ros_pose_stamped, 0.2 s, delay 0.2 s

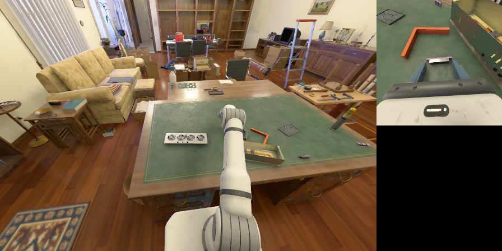R 625 -360 22, -47 -67 -58, -82 57 0, 66. Base. Camera 7 140 709, 74 -9 -66, -12 -99 0
pose: {position: {x: 0.6248, y: -0.3601, z: 0.0218}, orientation: {x: 0.411, y: -0.787, z: 0.213, w: 0.408}}
gripper: {position: 0.0656}
base: {forward: 0.0000, left: 0.0000, turn_left: 0.000}

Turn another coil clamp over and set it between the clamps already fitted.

pose: {position: {x: 0.6196, y: -0.3684, z: 0.0147}, orientation: {x: 0.411, y: -0.787, z: 0.213, w: 0.408}}
